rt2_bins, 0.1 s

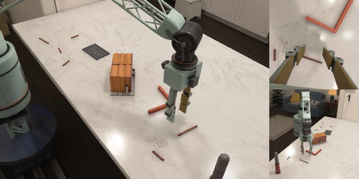R 547 -863 67, 1 0 -100, 99 14 0, 67. Base. Camera -22 -1371 822, 44 62 -65, 82 -58 0

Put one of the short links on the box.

0 122 125 130 128 128 142 158 128 128 128
